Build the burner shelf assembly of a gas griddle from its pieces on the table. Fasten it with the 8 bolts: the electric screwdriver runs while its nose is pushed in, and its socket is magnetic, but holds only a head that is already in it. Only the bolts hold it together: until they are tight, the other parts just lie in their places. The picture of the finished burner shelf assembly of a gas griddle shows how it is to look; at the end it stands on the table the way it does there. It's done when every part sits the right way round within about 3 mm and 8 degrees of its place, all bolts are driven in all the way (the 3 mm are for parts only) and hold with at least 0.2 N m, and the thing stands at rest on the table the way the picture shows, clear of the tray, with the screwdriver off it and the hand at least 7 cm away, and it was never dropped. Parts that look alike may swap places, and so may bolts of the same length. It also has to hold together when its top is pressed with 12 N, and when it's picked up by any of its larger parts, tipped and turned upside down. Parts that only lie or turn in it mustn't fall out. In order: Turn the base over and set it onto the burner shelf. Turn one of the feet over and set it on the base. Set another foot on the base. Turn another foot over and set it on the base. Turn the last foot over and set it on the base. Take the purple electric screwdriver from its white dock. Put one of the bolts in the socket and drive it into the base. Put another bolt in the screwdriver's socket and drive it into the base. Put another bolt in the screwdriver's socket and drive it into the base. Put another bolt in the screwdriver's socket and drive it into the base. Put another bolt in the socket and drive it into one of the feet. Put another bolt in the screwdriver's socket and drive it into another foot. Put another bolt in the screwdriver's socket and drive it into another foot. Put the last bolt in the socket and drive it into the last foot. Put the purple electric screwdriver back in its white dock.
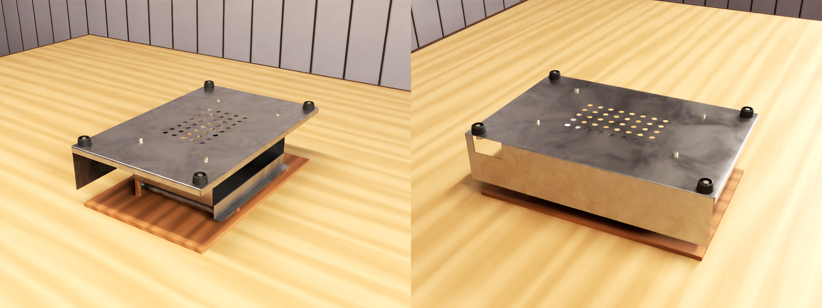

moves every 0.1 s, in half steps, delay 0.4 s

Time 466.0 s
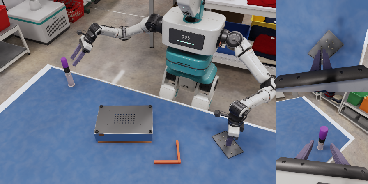C545 R381734559434571475465501594070e463726627 L605773424505600498529500596007e660718471

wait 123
R493508499 L499506501500498500500
R483520494 L500512503500496500500
R472534489 L500520503500494500500
R462542484 L500524503497494500500
R458542486e487488493 L500520503
R459536487 L501514501500498500500
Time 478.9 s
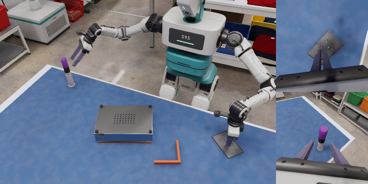C545 R380735559434571475465500594070e463726627 L605774424505600499528500596007e660719471

R465528487 L499510499
R470518487 L499510499500500500493
R476512490 L500504500500500500500
R483508491500500500460
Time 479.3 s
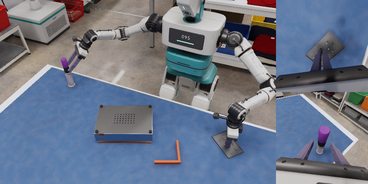C545 R371744555434571475465500594070e461725626 L605778425505600498525501597007e661720472

R492504494501500501460
R497500497500500500460
R501500499500500500460
R500500500500500500462
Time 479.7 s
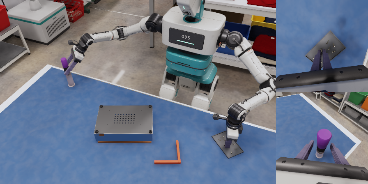C545 R365748553434571475465500594070e458723623 L605779425505600498525501597007e660721473

hold
hold
L500494497
L497482497
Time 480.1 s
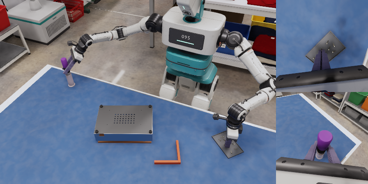C545 R364748552434571475465500594037e457722623 L605779425505600498525501597002e660721473

R500492500 L479466501500498511500
R500480500 L456458510503496525500
R501452501 L426460519504492544500
R504424499 L399468526505488562500
R503406497 L384472530507486572500
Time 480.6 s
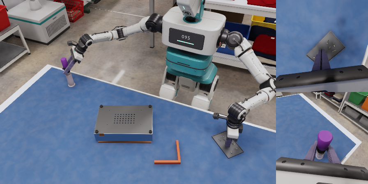C545 R364748552434571475465500594037e457723623 L604776424504600498524501597002e660720472

R501398496 L378470530508484576500
R513408487494494494500 L380468529507484578500
R531428478487486487500 L382468526505486576500
R555452462479478484500 L384464525505486576500
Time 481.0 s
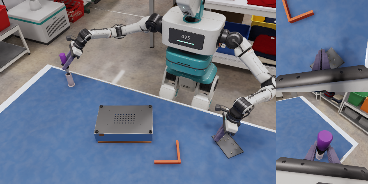C545 R365737552434571475465500594036e455719622 L586768429467595500516506599002e663721475

R575472445473472479500e504518496 L387460522505484576500
R588488438470468479500 L407464516505484565500
R592494440472468480500 L432472514504488550500
R594496438473468484500 L460482511501494530500
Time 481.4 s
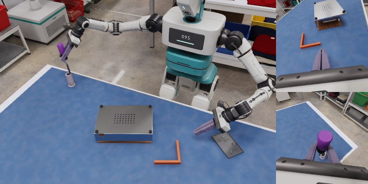C545 R370719549441573466458509591036e450711620 L560761435421562498502506600002e665733487

R592494437473468487500
R594494435475470489500 L499500501501500501500
R598490437479472490500e517534489
R598490437482472493500
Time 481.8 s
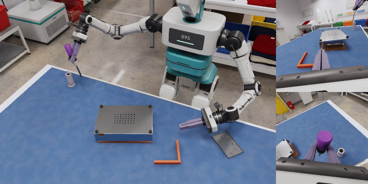C545 R389716536464571439442534574036e452717619 L541754439403522490490501600002e655750502

R599492435483472494500
R599494433484472498500
R599494433486472500500
R597492435489474500500
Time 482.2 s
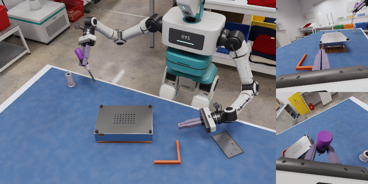C545 R410715522484561422431550552036e456726615 L541754439403520490489500599002e653751504

R592490437490476501500
R589492440493476504500
R587496440494476506500
R585496441494478506500
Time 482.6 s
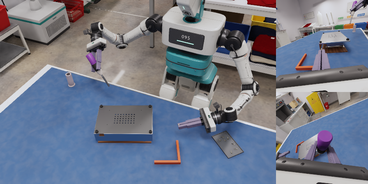C545 R432714507503552414423556531036e458732611 L541754439403520490490500599002e653751504

R584494442496480507500
R584492445497480508500
R584492445497482508500e486496443
R587494442499482510500
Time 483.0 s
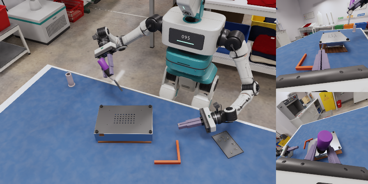C545 R452713494516548414417554514036e456732605 L541754439403520490490500599002e653751504

R589494437499482513500
R588494435499482513500
R589492437499482513500e509498404
R588492438500484514500
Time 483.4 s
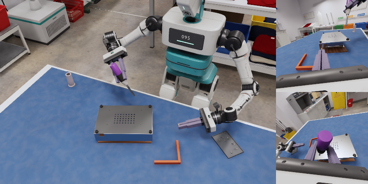C545 R471711482526548416413548501036e453731595 L541754439403520490490500599002e653751504

R585490441500486514500
R584492445500486517500
R585494447500484517500
R588494444501486518500
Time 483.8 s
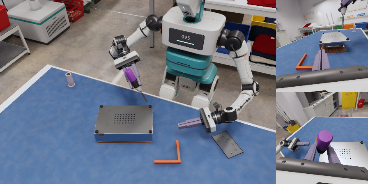C545 R491710468532551420409539488036e453729576 L541754439403520490490500599002e653751504

R591496444501488521500
R589498443501488521500
R585498441503488520500
R582498441504490521500
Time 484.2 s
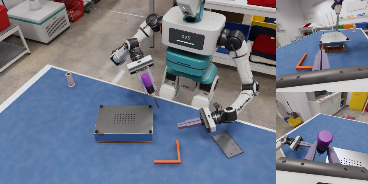C545 R510709456534556425406527478036e457725555 L541754439403520490490500599002e653751504

R582500444506490523500
R570506454507492521500
R550512468506496517500
R527516482503498511500
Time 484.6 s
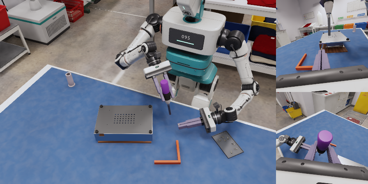C545 R529709444531563429406513470036e467717535 L541754439403520490489500599002e653751504

R509518492
R500516497
R500510500
R500504500
